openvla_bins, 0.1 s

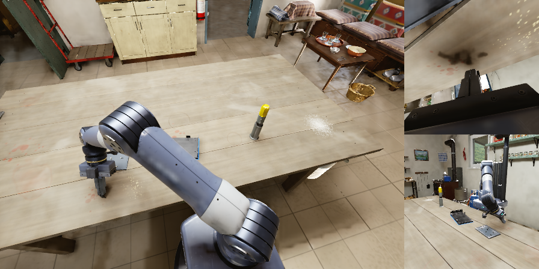R -391 221 660, 0 97 23, 100 0 -1, 1. Base. Camera 689, 0 -62 -78

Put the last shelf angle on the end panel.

132 124 129 126 137 133 1 128 128 128
